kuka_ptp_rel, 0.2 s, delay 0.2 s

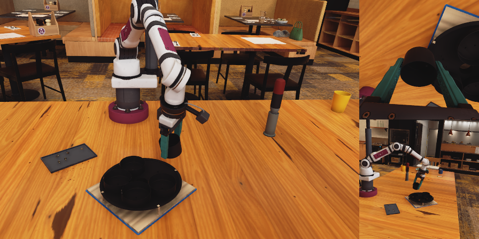R joints -16 52 69 -22 90 113, 421 139 96, -29 1 -96, 78 -57 -24, 61. Camera 1101 59 519, -89 13 -44, 13 99 4

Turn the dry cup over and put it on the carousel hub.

PTP_REL {A1 -0.44, A2 1.79, A3 0.42, A4 -1.50, A5 -3.50, A6 6.61}
GRIP(51.1)
